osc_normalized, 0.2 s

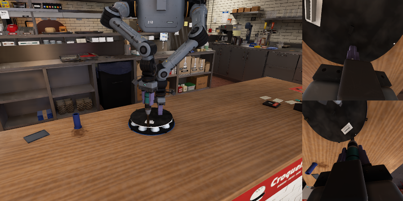R 509 -74 202, 0 0 -100, 57 82 0, 36. L 357 -1 61, 0 0 -100, -99 -13 0, 0. Base. Camera 1440 -32 597, -92 -2 -38, -3 100 0

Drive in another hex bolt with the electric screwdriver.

[0.000, 0.003, 0.005, 0.000, 0.000, 0.000, 0.98, 0.000, 0.000, 0.000, 0.000, 0.000, 0.000, 1.00, 0.000, 0.000, 0.000]
